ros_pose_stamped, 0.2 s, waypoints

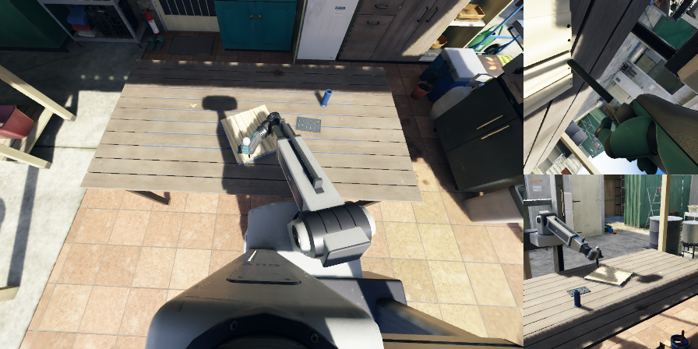R 436 315 134, -6 99 -11, -97 -8 -24, 0, tips 36 64 103, 19 31 74, 5 29 74, -8 26 69, -20 27 71. Base. Camera 9 173 884, 36 1 -93, 3 -100 0
pose: {position: {x: 0.4361, y: 0.3149, z: 0.1339}, orientation: {x: -0.599, y: 0.442, z: 0.428, w: 0.513}}
gripper: {position: 0.0000}
thumb: {thumb_x: 0.0358, thumb_y: 0.0637, thumb_z: 0.1029}
index: {index_x: 0.0191, index_y: 0.0314, index_z: 0.0735}
middle: {middle_x: 0.0054, middle_y: 0.0288, middle_z: 0.0735}
ring: {ring_x: -0.0083, ring_y: 0.0258, ring_z: 0.0692}
little: {little_x: -0.0204, little_y: 0.0273, little_z: 0.0708}
base: {forward: 0.0000, left: 0.0000, turn_left: 0.000}

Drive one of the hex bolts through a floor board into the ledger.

pose: {position: {x: 0.4361, y: 0.3148, z: 0.1319}, orientation: {x: -0.598, y: 0.441, z: 0.429, w: 0.514}}
thumb: {thumb_x: 0.0344, thumb_y: 0.0647, thumb_z: 0.1018}
index: {index_x: 0.0197, index_y: 0.0302, index_z: 0.0698}
middle: {middle_x: 0.0054, middle_y: 0.0288, middle_z: 0.0734}
ring: {ring_x: -0.0084, ring_y: 0.0288, ring_z: 0.0541}
little: {little_x: -0.0173, little_y: 0.0265, little_z: 0.0475}
base: {forward: 0.0000, left: -0.0001, turn_left: 0.000}
